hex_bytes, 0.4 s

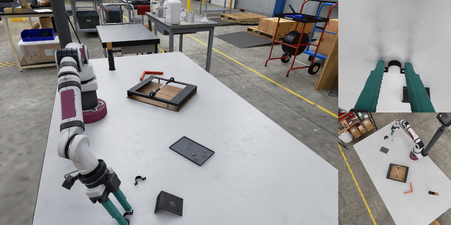R -115 559 385, 40 91 -7, 16 0 99, 32. Camera 575, 1 52 86, 100 -1 0

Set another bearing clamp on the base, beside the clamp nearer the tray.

7F58028067F48007E6A23
